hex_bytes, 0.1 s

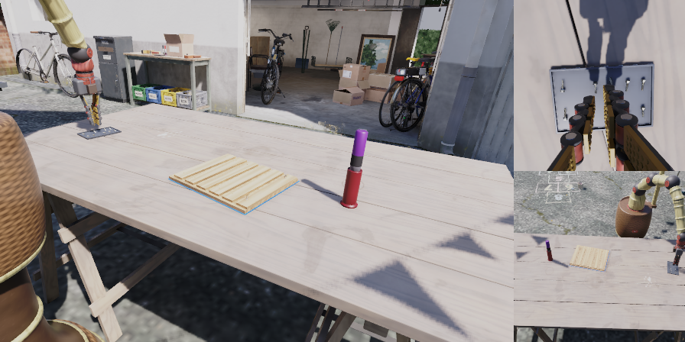R -677 377 1308, -3 99 12, 64 -7 77, 10. Base. Camera 437, 2 41 91, 100 -4 0

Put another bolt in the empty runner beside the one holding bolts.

83D7FC869800800800EBF800800800
